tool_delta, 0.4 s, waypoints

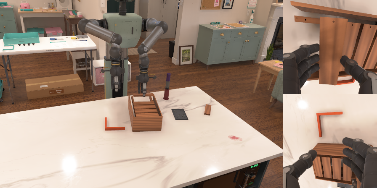R -127 714 1444, 5 98 -21, -14 21 97, 52, tips 0 -36 145, 23 33 146, 0 34 147, -23 33 147. L 57 811 1574, 3 98 -21, 16 -22 -96, 39, tips 0 29 144, 23 -27 146, 0 -27 146, -23 -27 146. Base. Camera 1729, 2 46 89, 100 -5 0

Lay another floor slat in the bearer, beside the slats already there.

R500500500500500500501t500500500i500500500m500500500r500500500 L496494512499500503485t500491497i500505499m500505499r500505499 B500500500
